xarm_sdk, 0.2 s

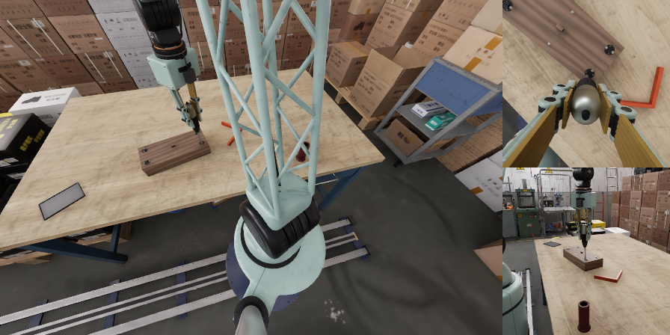R 503 -209 218, 2 0 -100, 0 -100 0, 35. Base. Camera 16 148 668, 29 -49 -82, -86 -51 0
arm.set_servo_cartesian([502.6, -208.9, 218.0, 179.9, -1.3, 0.2])
arm.set_gripper_position(169)
base.move(0.0, 0.0, 0.0)

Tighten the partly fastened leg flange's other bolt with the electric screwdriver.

arm.set_servo_cartesian([502.5, -208.9, 214.8, 180.2, -1.2, 0.2])
arm.set_gripper_position(112)
base.move(0.1, 0.0, 0.0)
